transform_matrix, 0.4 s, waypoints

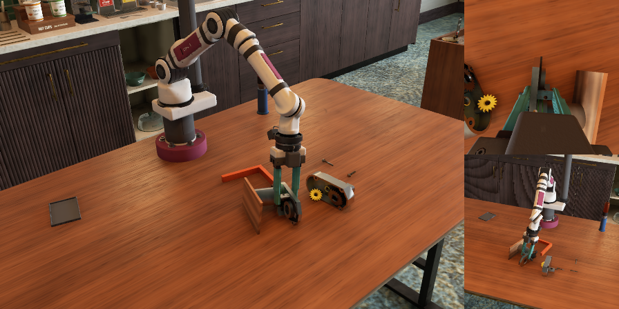R 503 4 56, 12 -17 -98, -35 -93 12, 36. Camera 1208 -676 737, -70 52 -49, 61 79 -5
matrix: 0.928 -0.354 0.120 0.503 -0.332 -0.928 -0.168 0.004 0.171 0.116 -0.978 0.056; gripper: 0.036

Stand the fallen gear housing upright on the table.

matrix: 0.923 -0.356 0.144 0.501 -0.344 -0.934 -0.101 -0.002 0.171 0.044 -0.984 0.064; gripper: 0.000
